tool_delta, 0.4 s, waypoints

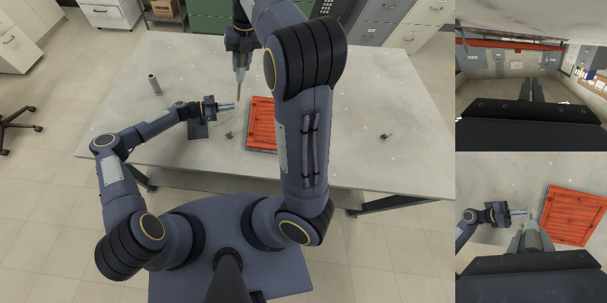R 47 401 536, -1 100 0, 99 1 14, 34. L 19 596 533, 99 0 14, -14 0 99, 4. Base. Camera 689, 0 89 45, 100 0 0

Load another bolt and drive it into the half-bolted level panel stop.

R487518500500500500467 L500500484500502504503 B500500500
